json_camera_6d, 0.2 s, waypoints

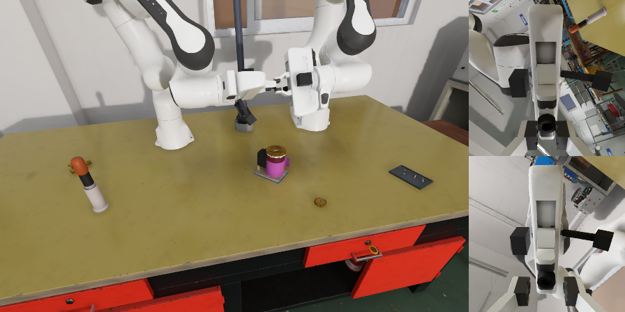R 104 -207 679, 99 -11 11, -12 -6 99, 31. L 131 -211 681, -98 14 -12, 13 99 8, 16. Camera 563, -4 -83 -56
{"right": {"position": [0.104, -0.207, 0.679], "rotation": [0.107, 0.991, 0.077, -0.118, -0.064, 0.991], "gripper": 0.031}, "left": {"position": [0.131, -0.211, 0.681], "rotation": [-0.131, -0.059, 0.990, 0.131, 0.988, 0.076], "gripper": 0.016}}

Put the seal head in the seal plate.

{"right": {"position": [0.103, -0.207, 0.679], "rotation": [0.107, 0.991, 0.077, -0.118, -0.064, 0.991], "gripper": 0.000}, "left": {"position": [0.131, -0.211, 0.681], "rotation": [-0.131, -0.059, 0.990, 0.131, 0.988, 0.076], "gripper": 0.000}}
